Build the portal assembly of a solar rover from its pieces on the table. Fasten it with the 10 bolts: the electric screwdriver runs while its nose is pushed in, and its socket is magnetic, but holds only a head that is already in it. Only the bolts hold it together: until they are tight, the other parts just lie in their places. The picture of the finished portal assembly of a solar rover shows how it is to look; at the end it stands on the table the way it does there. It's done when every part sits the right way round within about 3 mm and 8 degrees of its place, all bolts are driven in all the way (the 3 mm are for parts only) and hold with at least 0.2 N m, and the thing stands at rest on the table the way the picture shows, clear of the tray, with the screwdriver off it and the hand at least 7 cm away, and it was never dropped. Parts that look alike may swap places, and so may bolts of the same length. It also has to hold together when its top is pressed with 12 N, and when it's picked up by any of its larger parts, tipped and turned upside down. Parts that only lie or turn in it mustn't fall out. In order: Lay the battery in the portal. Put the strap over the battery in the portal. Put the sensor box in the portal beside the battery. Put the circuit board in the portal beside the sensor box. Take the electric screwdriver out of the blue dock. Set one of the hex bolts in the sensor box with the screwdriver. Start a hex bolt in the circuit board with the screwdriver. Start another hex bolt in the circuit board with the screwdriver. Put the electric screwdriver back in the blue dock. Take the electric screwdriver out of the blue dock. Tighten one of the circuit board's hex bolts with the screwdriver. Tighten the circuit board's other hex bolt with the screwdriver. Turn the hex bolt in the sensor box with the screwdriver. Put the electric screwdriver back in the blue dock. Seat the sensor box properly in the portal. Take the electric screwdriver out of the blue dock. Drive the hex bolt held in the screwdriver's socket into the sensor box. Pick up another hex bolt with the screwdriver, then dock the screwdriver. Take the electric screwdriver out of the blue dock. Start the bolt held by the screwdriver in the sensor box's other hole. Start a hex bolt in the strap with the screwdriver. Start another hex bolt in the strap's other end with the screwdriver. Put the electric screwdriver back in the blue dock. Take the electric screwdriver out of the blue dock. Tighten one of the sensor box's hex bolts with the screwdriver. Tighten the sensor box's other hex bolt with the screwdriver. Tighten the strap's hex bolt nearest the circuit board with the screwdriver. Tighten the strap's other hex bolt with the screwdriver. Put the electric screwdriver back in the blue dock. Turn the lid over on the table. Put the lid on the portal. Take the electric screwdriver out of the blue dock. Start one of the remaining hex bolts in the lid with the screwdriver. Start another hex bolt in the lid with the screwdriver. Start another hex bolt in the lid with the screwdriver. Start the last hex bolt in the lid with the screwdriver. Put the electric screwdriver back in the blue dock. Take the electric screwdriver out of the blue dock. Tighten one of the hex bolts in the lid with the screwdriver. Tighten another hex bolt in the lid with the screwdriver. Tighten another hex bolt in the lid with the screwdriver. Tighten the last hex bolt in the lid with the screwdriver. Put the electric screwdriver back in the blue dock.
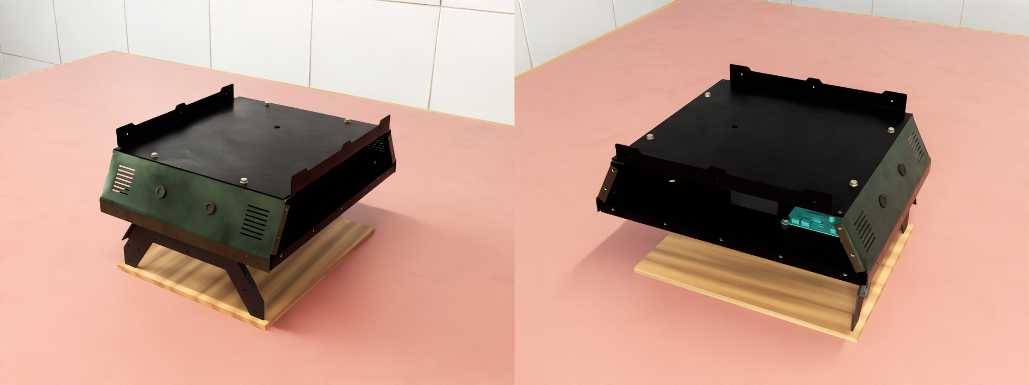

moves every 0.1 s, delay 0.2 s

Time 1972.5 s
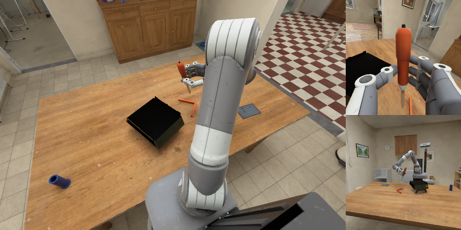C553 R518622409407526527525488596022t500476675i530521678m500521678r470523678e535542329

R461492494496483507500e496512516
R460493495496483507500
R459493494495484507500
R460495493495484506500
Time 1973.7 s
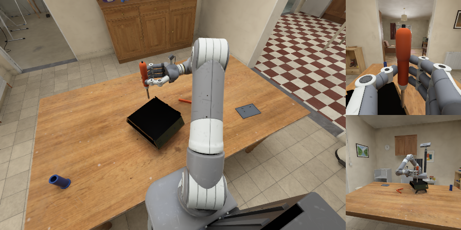C553 R468620400409499458458505591022t500476675i530521678m500521678r470523678e529561349

hold
hold
hold
hold
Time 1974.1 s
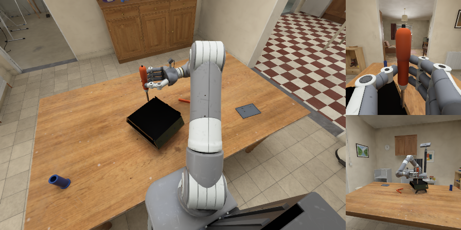C553 R468624399409498458458505591022t500476675i530521678m500521678r470523678e528563351

hold
hold
hold
hold
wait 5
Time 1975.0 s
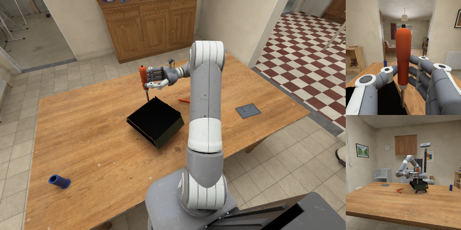C553 R468624399409499458458505591022t500476675i530521678m500521678r470523678e528563351

hold
hold
hold
Rm500487496
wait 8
